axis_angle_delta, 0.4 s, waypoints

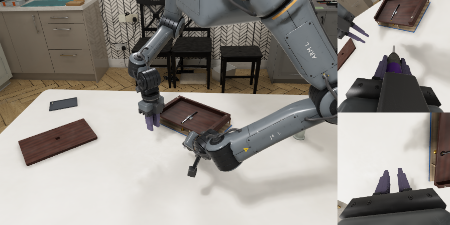R 190 -151 133, 0 0 -100, -84 -54 0, 24. L 87 44 152, 0 -77 -64, -72 44 -53, 35. Base. Camera 326 809 812, -17 -82 -54, -97 24 -5

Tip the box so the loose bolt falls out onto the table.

right position: 0.4 0.5 0.0; rotation: 0.01 0.01 1.00 15.9; gripper: 2.8
left position: 2.8 3.2 0.6; rotation: 0.71 0.30 0.63 15.3; gripper: 2.5
base: 0.0 0.0 0.0
